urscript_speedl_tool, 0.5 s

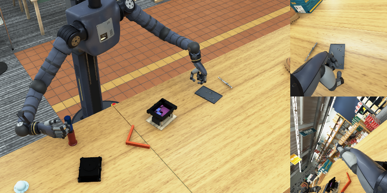R -381 1159 1119, 83 -10 54, 53 -12 -84, 0, tips 65 96 80, 23 80 105, 5 84 111, -13 79 106, -32 68 91. L 305 1339 1601, -37 89 -26, -92 -32 24, 7, tips 17 -31 106, 18 -63 108, 6 -44 74, -10 -40 66, -21 -39 59. Base. Camera 1415, 0 67 74, 100 1 0

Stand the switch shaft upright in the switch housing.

speedl(in_tool([0.000, 0.000, 0.000, 0.00, 0.00, 0.00]), a=5) # right
rq_move(255) # right
set_thumb([0.000, 0.000, 0.000]) # right
set_index([0.000, 0.000, 0.000]) # right
set_middle([0.000, 0.000, 0.000]) # right
set_ring([0.000, 0.000, 0.000]) # right
set_little([0.000, 0.000, 0.000]) # right
speedl(in_tool([-0.116, -0.102, -0.066, 0.36, -0.17, -0.54]), a=5) # left
rq_move(237) # left
set_thumb([0.000, 0.000, 0.000]) # left
set_index([0.000, 0.000, 0.000]) # left
set_middle([0.000, 0.000, 0.000]) # left
set_ring([0.000, 0.000, 0.000]) # left
set_little([0.000, 0.000, 0.000]) # left
set_base([0.000, 0.000, 0.000])
